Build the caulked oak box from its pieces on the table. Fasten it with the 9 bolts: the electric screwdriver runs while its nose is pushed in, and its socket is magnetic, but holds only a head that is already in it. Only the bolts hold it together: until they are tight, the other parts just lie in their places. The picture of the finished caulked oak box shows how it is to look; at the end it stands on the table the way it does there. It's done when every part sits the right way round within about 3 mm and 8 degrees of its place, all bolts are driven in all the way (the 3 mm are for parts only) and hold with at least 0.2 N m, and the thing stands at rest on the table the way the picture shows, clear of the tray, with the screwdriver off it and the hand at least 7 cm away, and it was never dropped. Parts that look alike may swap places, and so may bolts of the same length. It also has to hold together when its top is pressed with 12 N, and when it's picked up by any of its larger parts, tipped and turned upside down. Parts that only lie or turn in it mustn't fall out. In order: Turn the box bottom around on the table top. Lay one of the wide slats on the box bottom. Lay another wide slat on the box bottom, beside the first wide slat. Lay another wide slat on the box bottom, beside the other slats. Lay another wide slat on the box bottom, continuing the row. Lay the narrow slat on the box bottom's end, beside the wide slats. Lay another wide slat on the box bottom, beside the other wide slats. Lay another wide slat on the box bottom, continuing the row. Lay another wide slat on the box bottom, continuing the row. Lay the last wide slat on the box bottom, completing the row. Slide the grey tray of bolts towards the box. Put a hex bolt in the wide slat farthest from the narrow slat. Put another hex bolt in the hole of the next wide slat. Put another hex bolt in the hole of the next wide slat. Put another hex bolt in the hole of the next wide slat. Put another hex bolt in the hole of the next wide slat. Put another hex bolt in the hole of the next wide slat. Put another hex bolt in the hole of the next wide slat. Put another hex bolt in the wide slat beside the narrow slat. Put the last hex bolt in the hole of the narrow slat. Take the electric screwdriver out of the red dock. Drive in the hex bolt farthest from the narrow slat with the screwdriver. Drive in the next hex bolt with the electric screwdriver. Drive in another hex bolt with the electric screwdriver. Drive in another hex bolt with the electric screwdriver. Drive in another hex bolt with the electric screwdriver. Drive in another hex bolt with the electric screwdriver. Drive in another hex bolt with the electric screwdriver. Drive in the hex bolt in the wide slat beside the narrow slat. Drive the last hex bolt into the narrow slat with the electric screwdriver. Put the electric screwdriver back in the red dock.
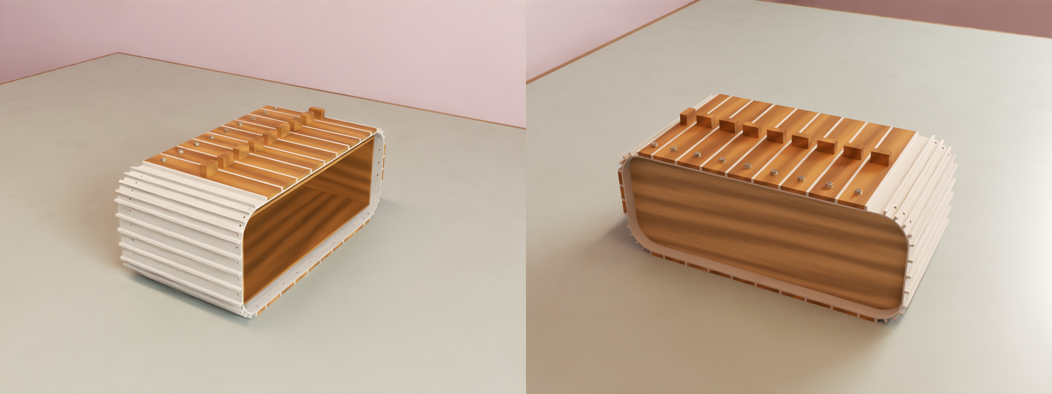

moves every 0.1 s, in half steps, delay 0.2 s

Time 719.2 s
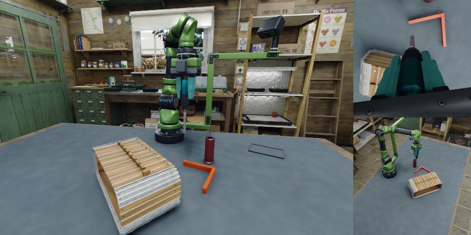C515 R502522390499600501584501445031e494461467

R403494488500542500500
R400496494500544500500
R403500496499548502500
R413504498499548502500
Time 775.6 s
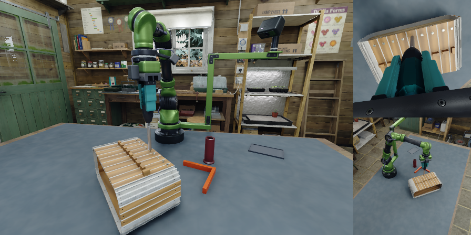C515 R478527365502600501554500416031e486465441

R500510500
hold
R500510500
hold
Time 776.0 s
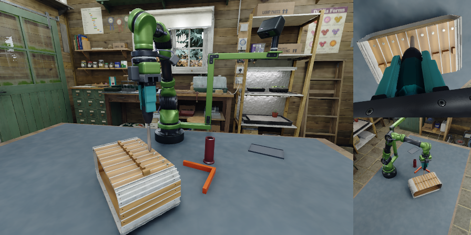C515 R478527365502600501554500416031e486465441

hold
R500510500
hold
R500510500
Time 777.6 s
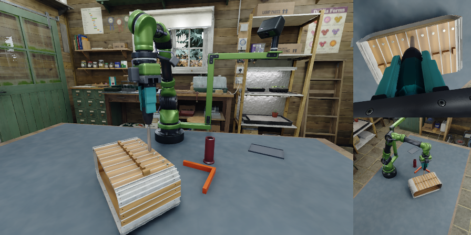C515 R478528365502600501554500416031e486465441

hold
R500512500
hold
hold
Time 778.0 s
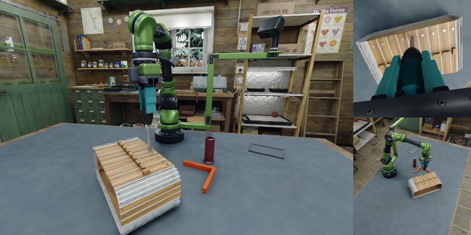C515 R478528365502600501554500416031e486465441

R500512500
hold
R500512500
hold
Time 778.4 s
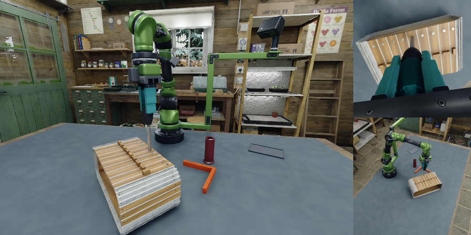C515 R478528365502600501554500416031e486465441

R500512500
hold
R500514500
hold
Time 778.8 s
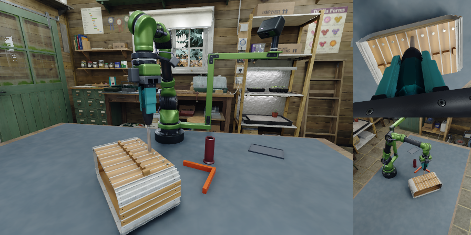C515 R478529365502600501554500416031e486465441

R500512500
hold
hold
R500512500
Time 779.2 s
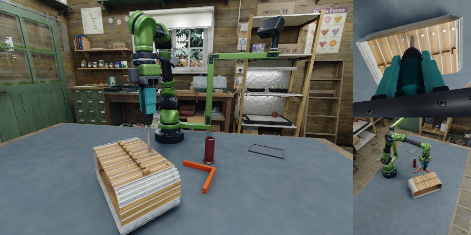C515 R478529365502600501554500416031e486465441

hold
R500514500
hold
R500512500
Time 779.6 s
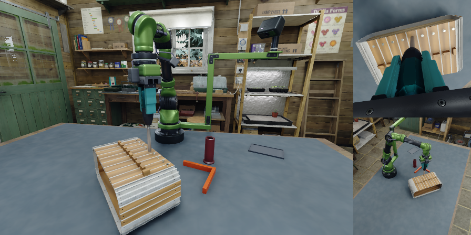C515 R478529365502600501554500416031e486465441

hold
hold
hold
hold
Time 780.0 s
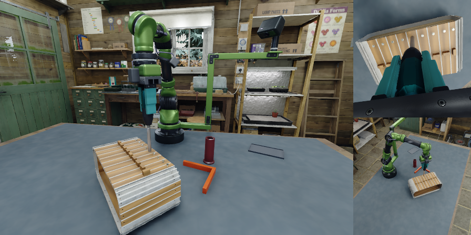C515 R478529365502600501554500416031e486465441

hold
hold
Re513500497
R500506500500498500500
R500474500500490500500
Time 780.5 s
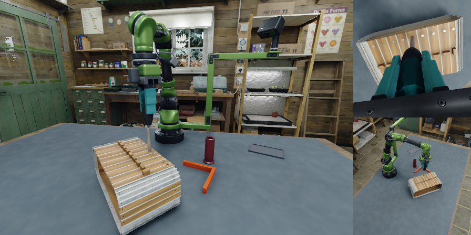C515 R478529365502600501554500416031e487465441

R498446499500484500500
R503458495500488500500
R508488488
R511506483
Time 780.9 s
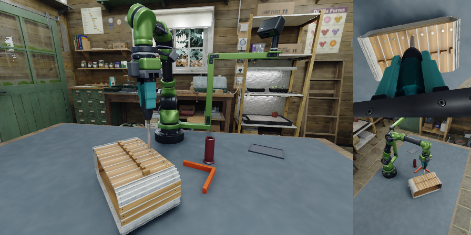C515 R478522364502600501560500420030e488465441

R513510480
R513508480
R510506485
R506502492
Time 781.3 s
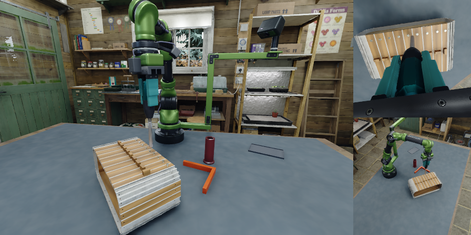C515 R481523361502600501561500421031e488467437

hold
hold
hold
hold
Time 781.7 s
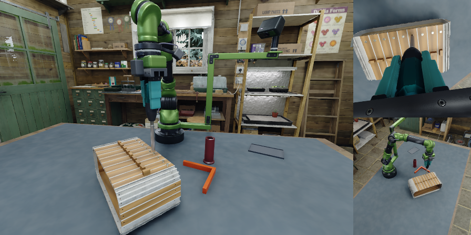C515 R482524359502600501561500421031e488467436

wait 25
R500500500
R502504501
R502508501
R502510501
R500510500
R500508500
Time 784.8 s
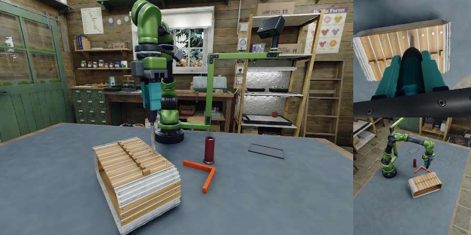C515 R482525359502600501561500421031e488467436

R500508500
R500510500
R500510500
hold
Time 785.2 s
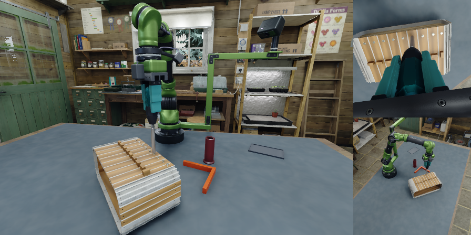C515 R482527359502600501561500421031e488467436

R500508500
R500510500500500500500
hold
R500510500
